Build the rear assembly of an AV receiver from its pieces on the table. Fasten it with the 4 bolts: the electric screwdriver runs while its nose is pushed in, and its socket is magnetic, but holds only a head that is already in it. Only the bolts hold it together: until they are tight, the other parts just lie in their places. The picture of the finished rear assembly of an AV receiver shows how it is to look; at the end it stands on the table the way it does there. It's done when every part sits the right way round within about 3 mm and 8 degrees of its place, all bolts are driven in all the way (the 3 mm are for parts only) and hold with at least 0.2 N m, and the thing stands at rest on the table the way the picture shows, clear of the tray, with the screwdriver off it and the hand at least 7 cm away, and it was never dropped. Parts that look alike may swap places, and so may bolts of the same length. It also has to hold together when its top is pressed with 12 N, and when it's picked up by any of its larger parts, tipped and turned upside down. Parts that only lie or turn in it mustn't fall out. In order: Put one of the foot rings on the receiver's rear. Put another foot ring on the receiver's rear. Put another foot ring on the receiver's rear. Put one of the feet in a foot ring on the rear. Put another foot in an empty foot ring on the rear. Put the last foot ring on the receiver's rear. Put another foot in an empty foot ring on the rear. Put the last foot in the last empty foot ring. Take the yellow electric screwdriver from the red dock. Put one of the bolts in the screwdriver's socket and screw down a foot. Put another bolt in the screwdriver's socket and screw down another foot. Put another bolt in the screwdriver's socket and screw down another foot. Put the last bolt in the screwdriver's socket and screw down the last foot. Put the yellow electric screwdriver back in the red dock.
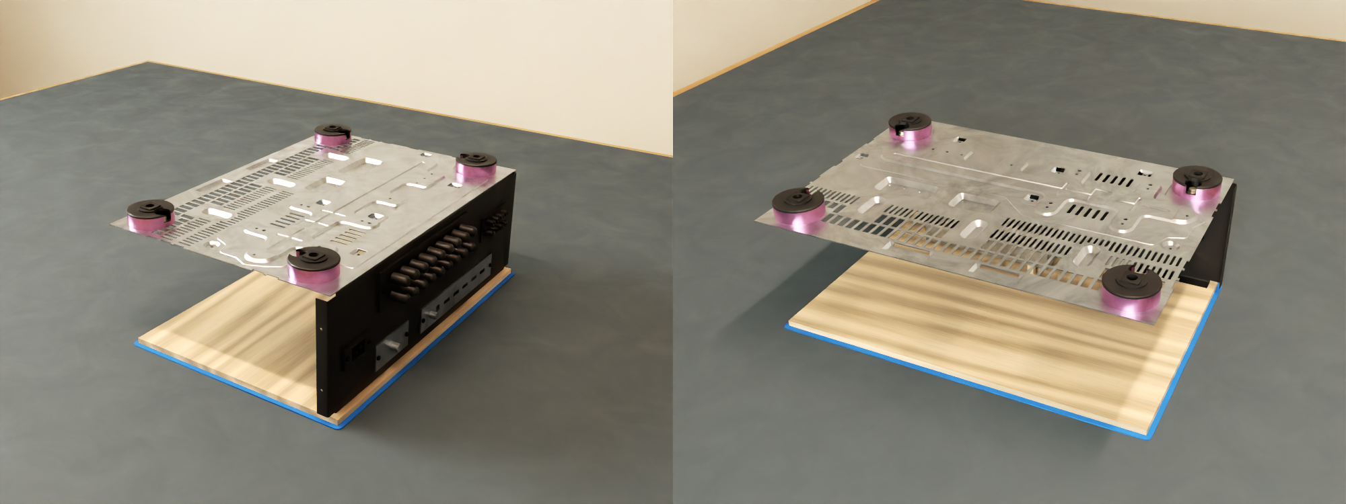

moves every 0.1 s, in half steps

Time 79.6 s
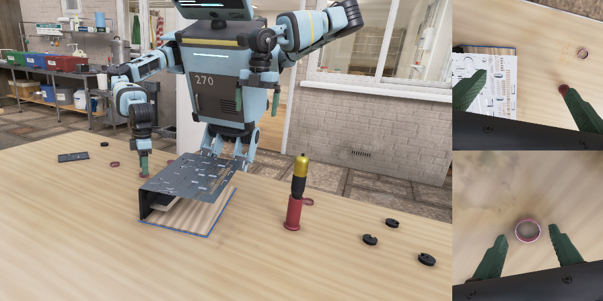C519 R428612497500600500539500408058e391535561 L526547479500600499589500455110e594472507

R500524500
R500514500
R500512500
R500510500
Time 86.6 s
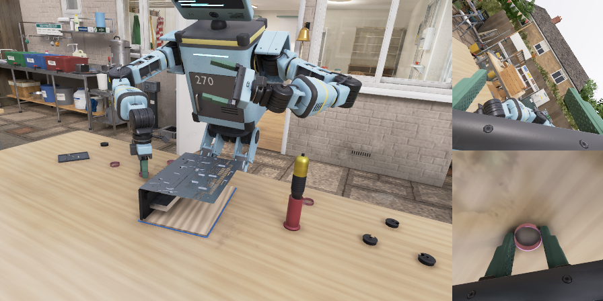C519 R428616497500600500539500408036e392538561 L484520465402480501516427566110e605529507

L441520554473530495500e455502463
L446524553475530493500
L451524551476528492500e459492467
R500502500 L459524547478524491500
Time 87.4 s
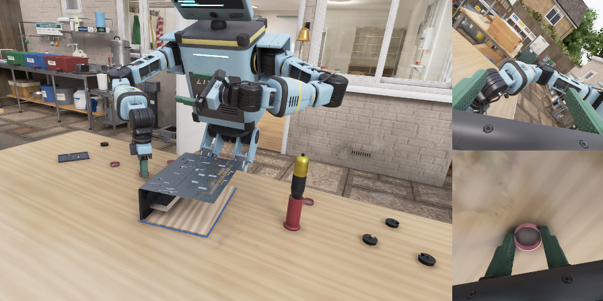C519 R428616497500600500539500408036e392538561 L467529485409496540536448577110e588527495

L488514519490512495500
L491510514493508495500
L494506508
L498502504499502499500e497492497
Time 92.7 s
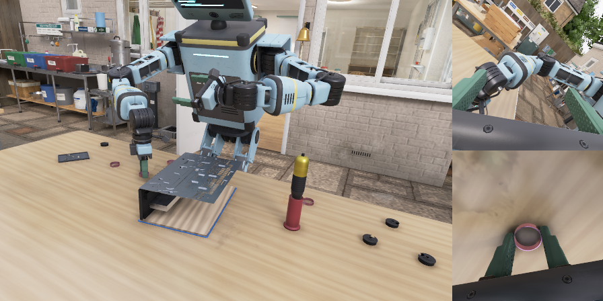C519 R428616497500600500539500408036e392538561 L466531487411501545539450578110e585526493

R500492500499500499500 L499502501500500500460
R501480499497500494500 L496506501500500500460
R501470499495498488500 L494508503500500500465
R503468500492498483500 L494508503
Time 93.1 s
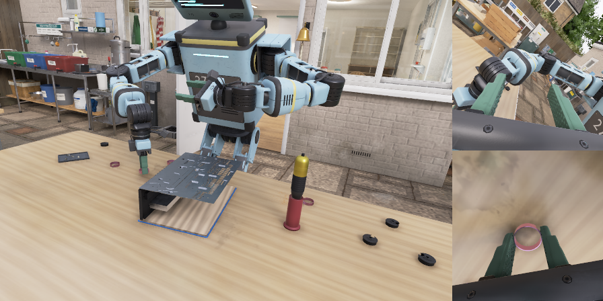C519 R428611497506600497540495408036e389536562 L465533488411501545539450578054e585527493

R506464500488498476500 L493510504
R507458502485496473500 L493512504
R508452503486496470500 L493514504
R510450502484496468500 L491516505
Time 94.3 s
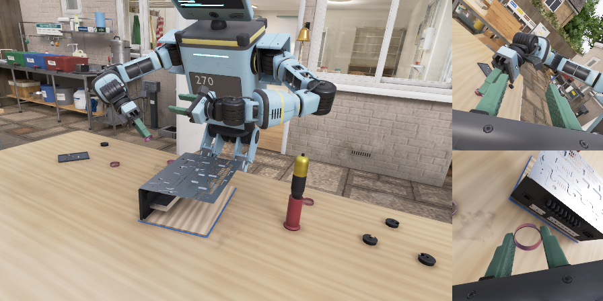C519 R434579499567566466523438425036e369540589 L458545491411501545539450578054e579534492

R507446505481498468500 L486520505
R510444505481498468500 L486518505
R511444503481498468500 L487516507
R511446503481498468500 L487512507
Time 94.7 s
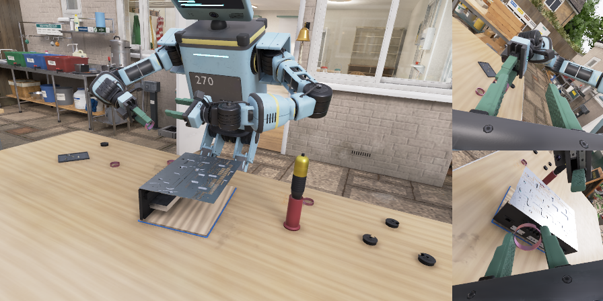C519 R435566500580543459507424435036e369545595 L455548493411501545539450578054e576536492

R515448502480498470500 L488510505
R520448501480498470500 L488508505
R524450497480498470500 L488506505
R524454494483500470500e521534499 L488506505
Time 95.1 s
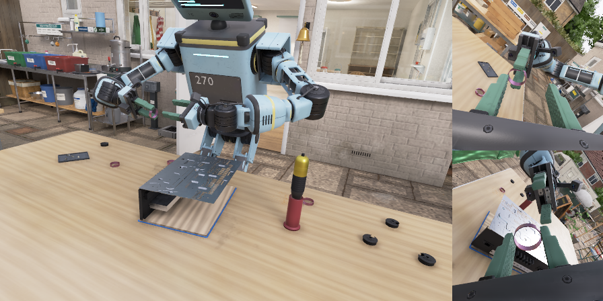C519 R440555499588518455490416447036e372553598 L452550494411501545539450578054e574538492

R524464491484500474500 L488504505e490498495
R524474491487500480500 L491502505
R523486492491500484500 L493498504
R517494492493500490500 L494500503
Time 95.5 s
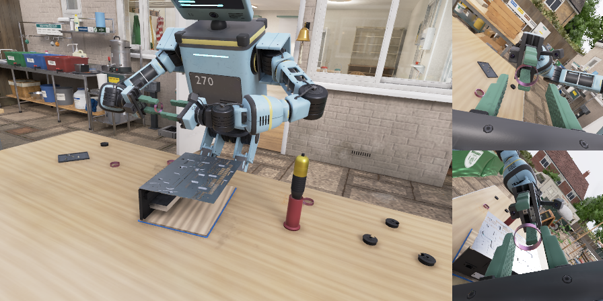C519 R445550497589501454478414455036e377559597 L450550495411501545539450578054e573537491

R512498495
L499500501
hold
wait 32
L497500500
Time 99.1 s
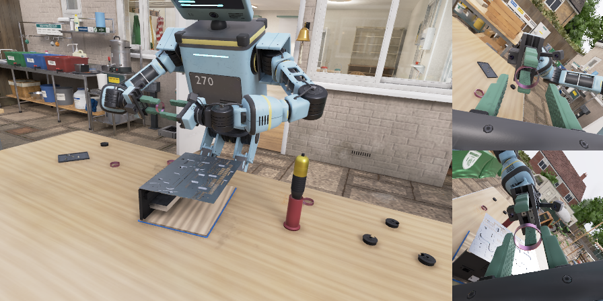C519 R446550497589500454477413456036e378560596 L450550495411501545539450578054e572538491

L486500505
L476500509499502501500
L477500510
L481500509
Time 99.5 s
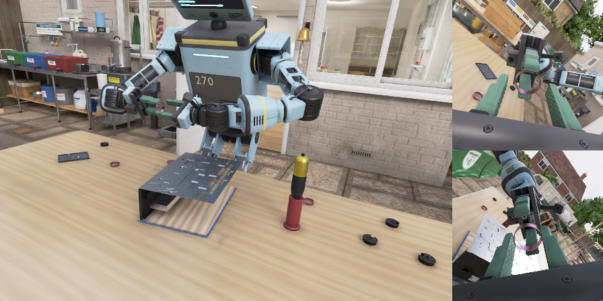C519 R446550497589500454477413456036e378560596 L446550497411500546540451577054e569538491

L487500507
L493500504
hold
hold
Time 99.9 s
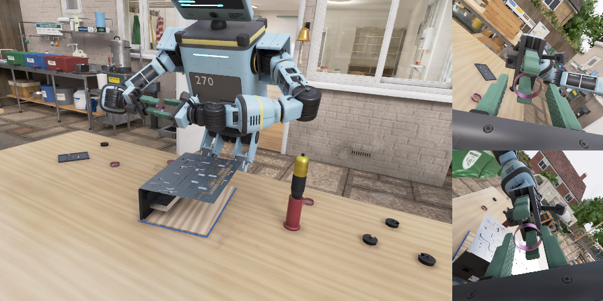C519 R446550497589500454477413456036e378560596 L444550498411500546540451578054e567539491

L500500500500500500460
L500500500501500501460
L500500500501500501460
L500500500500500500463
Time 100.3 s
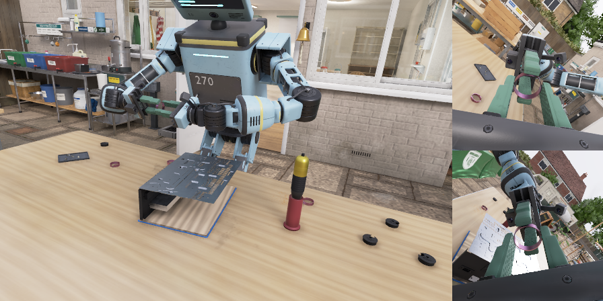C519 R446550497589500454477413456036e378560596 L444550498411500546540451577036e567539491

hold
hold
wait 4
R500500500500500500514
R500500500500500500512
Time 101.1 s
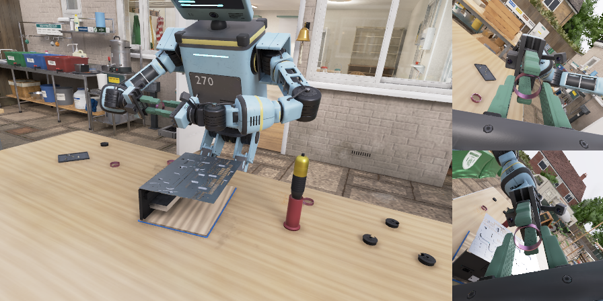C519 R446550497589500454477413456036e378560596 L444550498411500546540451577036e567539491

hold
hold
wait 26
R497500500 L501500499
R488500505 L512502495500500497500
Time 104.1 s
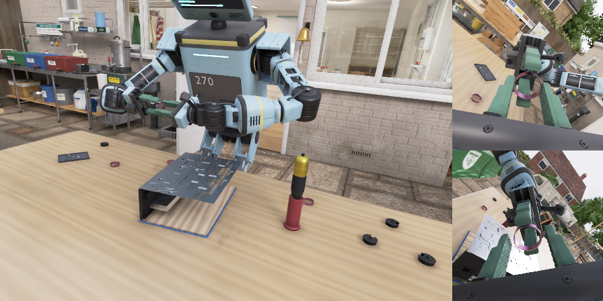C519 R446550497589500454477413456048e378560596 L444550498411500546540451577036e567539491

R478500509503500503500 L520502489499500493500
R481502509507500510500 L529506487495500486500
R491504505509500519500 L534510487492500480500
R497506503512500524500 L540514485490500474500
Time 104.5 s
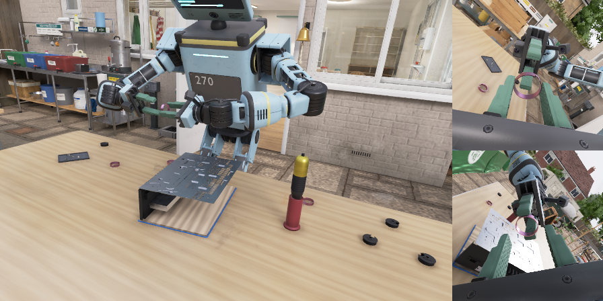C519 R442551499589508454483414452048e374556598 L450551495411510545535450579036e572533490

R497506503514500530500 L546518485487500468500
R494504503516500532500 L550522483487500466500e528426495
R493502504516500532500 L553524484487500466500
R494502503516498532500 L554524485487500466500
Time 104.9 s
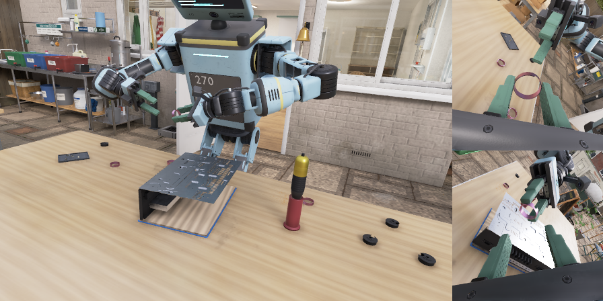C519 R441551499584533457502418442048e368544595 L461556491417535543523451584036e579519489

R494502503517500533500 L553524486487500466500
R496500501517500533500 L553522486486498467500
R494500503514500533500 L554524485486498467500
R497500503514500533500e500444467 L554524485487498466500e508446506
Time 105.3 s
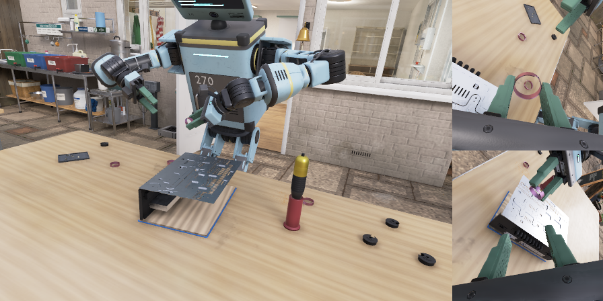C519 R440552500573557462521429433048e366532589 L473561488428559537510456589036e583507490

R497500503517500533500 L554522485487498466500
R496500501517500533500 L554520485486498467500
R496502501516500532500 L556524484486498467500
R497498503516500532500 L556524484486498467500
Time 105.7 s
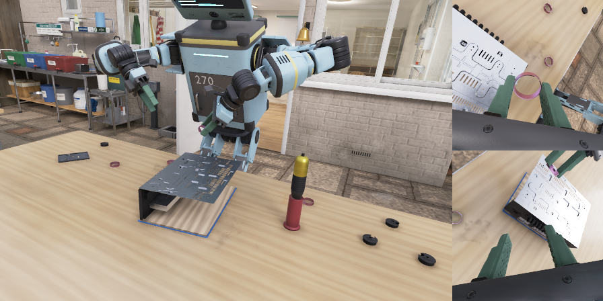C519 R439552500556577471537445425048e368521581 L485566484444578528498465594036e585498492

R496498501517500533500 L556524484486498464500
R494498503516500535500 L554524485486498464500e497480503
R494498503514500533500 L553524484486498467500e501494501
R494498503516500532500 L553528484484496468500e500500500
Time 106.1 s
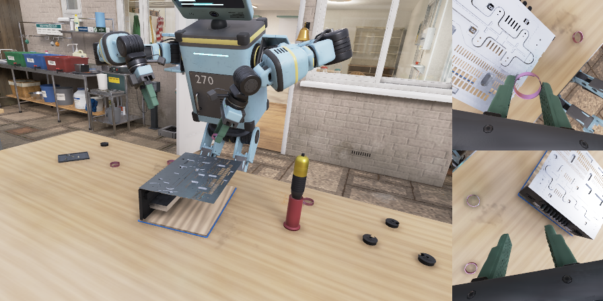C519 R438551501538590480547462420048e373512572 L495571481463591519490476596036e585493492

R496500504517500533500 L554532485486496467500e497506497
R496490501516500532500e537454463 L547528483484498468500e493508495
R494496503514500530500 L543532487486498470500e490514493
R494494503512500524500 L532530490488498476500e488514492
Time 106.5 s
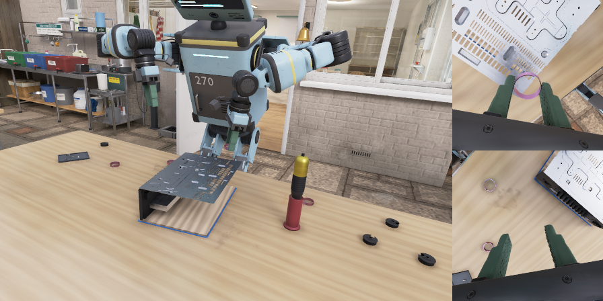C519 R437550501513599493553487416048e381503564 L507578477487599506483492598036e584495492

R496500504511500520500 L524532494491498478500
R497494500506498516500 L510520493492498486500
R497502500507500510500 L506520500496498490500
R497498500503500506500 L503510500
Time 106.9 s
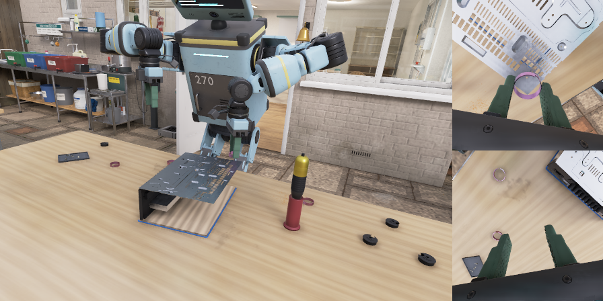C519 R436550502501600499554499416048e385500560 L510583476499600500481500598036e580497490

L500502500499500499500
L500500500
hold
hold
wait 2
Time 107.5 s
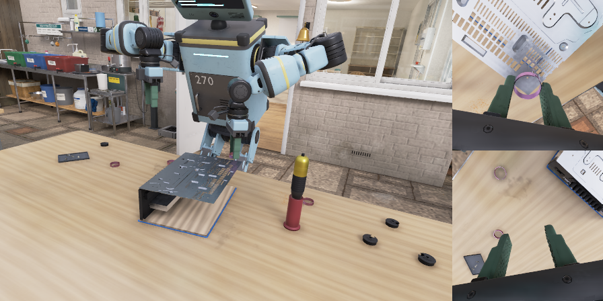C519 R436550502500600499555499416048e386500560 L510584476500600500481500598036e580497490

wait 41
L500504500
L500516500e504522499
L501524501500498500500
L503522500
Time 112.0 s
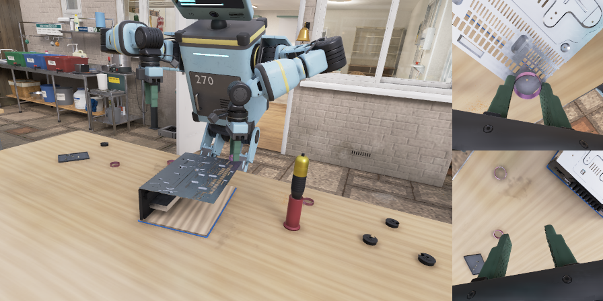C519 R436550502500600499554499416048e386500560 L511587476500600500480500598036e580500489

L501516499
L499510499
L500508500500500500514
L500504500500500500510
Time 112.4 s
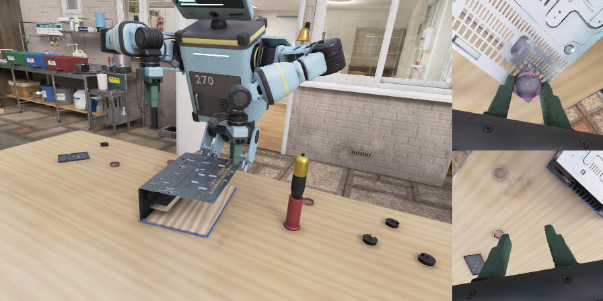C519 R436550502500600499554499416048e386500560 L511589476500600500480500598037e579501489

hold
L500500500
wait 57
L500496500
L501482499
